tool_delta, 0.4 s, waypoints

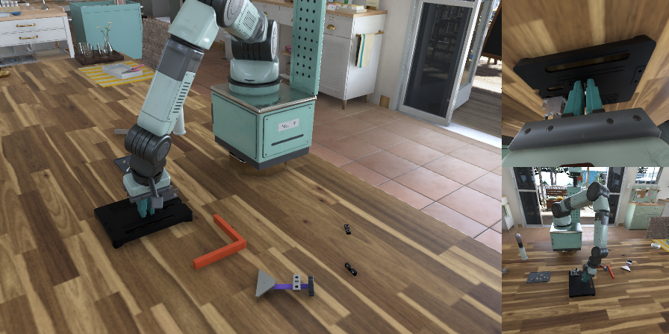R -255 571 836, -19 94 29, -82 1 -57, 11. Camera 613, 0 47 88, 100 -1 0

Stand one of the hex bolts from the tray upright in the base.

R500500500500501500515
